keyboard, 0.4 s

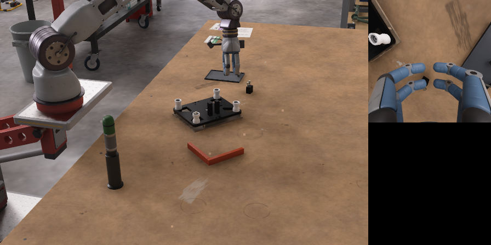R 152 862 2031, 1 98 -21, -4 21 98, 13, tips 18 -15 131, 18 15 131, -18 15 131, -18 -15 131. Base. Camera 928, -2 46 89, 100 4 0

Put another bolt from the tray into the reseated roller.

> d5 f4 w22 q16 j2
